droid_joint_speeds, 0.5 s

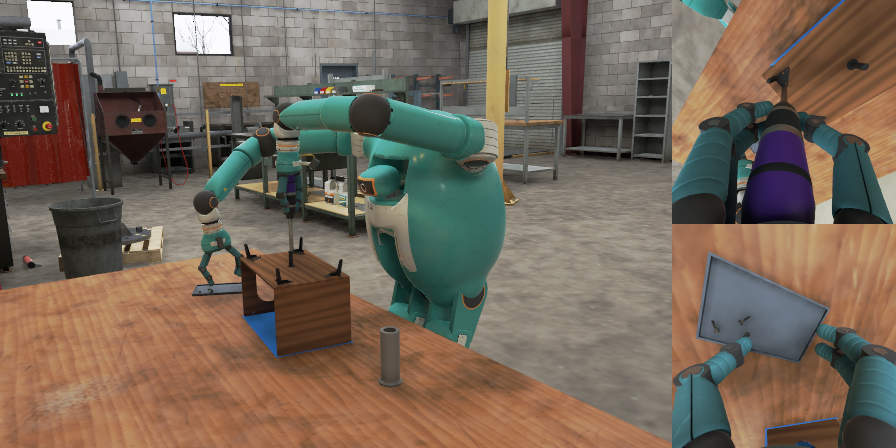R joints 84 61 -103 74 -72 67 24, 475 -351 804, -18 0 -98, -98 0 18, 70, tips 0 -44 144, 12 43 145, -12 43 145. L joints 109 29 -77 92 -76 86 126, 392 -65 1046, 1 -4 -100, 76 64 -2, 20, tips 0 19 144, 12 -19 146, -12 -17 145. Torso joints 486. Base. Camera 1099 1338 1319, -51 -84 -20, -85 52 -3

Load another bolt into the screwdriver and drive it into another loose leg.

[0.00, 0.00, 0.00, 0.00, 0.00, 0.00, 0.00, 0.44, 0.000, 0.000, 0.000, 0.000, 0.000, 0.000, 0.000, 0.000, 0.000, 0.00, 0.00, 0.00, 0.00, 0.00, 0.00, 0.00, 0.96, 0.000, 0.000, 0.000, 0.000, 0.000, 0.000, 0.000, 0.000, 0.000, 0.000, 0.000, 0.000, 0.000]
